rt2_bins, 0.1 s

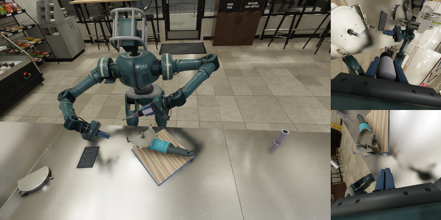R 463 -171 884, -8 70 -71, 65 -50 -57, 2. L 423 74 1032, -11 -89 -44, 3 -45 89, 38. Base. Camera 1075 204 1618, -75 -2 -67, 2 100 -6

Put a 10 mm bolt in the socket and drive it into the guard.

0 122 136 128 135 107 145 248 128 128 128 128 128 128 255 128 128 128
